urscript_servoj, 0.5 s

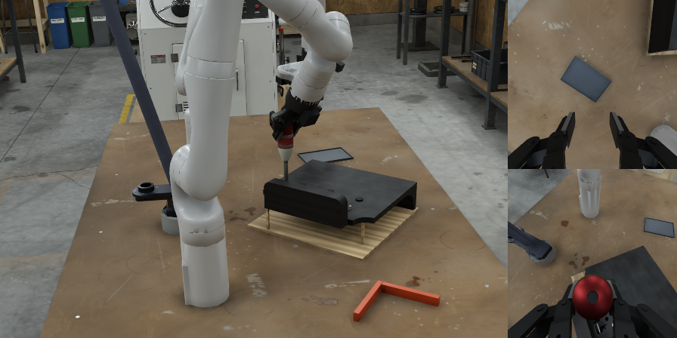R joints 23 11 -3 118 -41 61 -64, 267 -35 252, -27 51 -82, 88 47 0, 37. L joints -59 26 -64 112 27 60 25, 401 400 202, 0 0 -100, -68 -74 0, 50. Camera 100 -1606 814, 5 92 -38, 100 -7 -4
servoj([0.3939, 0.1878, -0.0497, 2.0582, -0.7124, 1.0603, -1.1139]) # right
rq_move(144) # right
servoj([-1.0343, 0.4516, -1.1243, 1.9472, 0.4701, 1.0409, 0.4446]) # left
rq_move(106) # left

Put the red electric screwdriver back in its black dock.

servoj([0.3947, 0.1604, -0.0485, 2.0325, -0.6964, 1.1007, -1.1513]) # right
rq_move(173) # right
